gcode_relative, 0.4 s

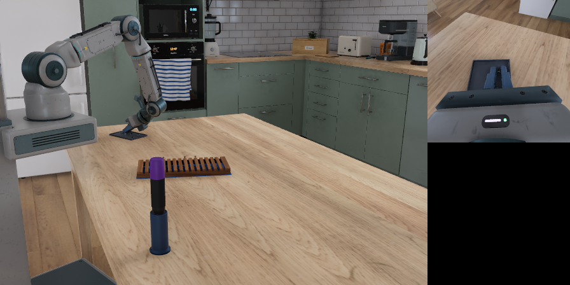R 517 229 18, -16 81 -57, 98 20 1, 11. Base. Camera -593 -1488 513, 67 69 -27, 72 -69 0

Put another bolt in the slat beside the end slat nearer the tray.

G91 G1 X-0.1 Y1.9 Z0.0
